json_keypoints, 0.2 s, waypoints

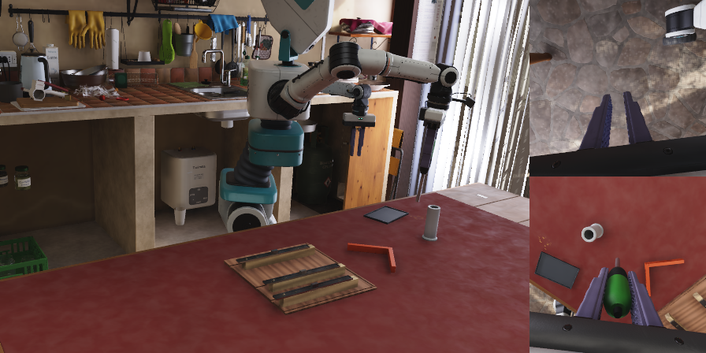R 457 -419 272, -5 5 -100, -46 -89 -2, 30. L 410 280 112, 0 0 -100, -100 -1 0, 20. Base. Camera -146 -2024 702, 7 95 -29, 100 -6 5
{"right": {"points": [462.8, -424.7, 391.5, 468.8, -396.6, 272.3, 445.8, -441.4, 271.2]}, "left": {"points": [409.9, 279.1, 231.6, 389.9, 279.5, 111.6, 429.5, 279.7, 111.5]}, "base": [0.0, 0.0, 0.000]}

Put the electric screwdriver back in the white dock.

{"right": {"points": [497.9, -390.3, 393.3, 506.0, -370.0, 273.6, 486.0, -405.1, 273.1]}, "left": {"points": [409.9, 279.5, 231.5, 389.8, 279.7, 111.6, 429.4, 279.9, 111.5]}, "base": [0.0, -0.1, 0.000]}
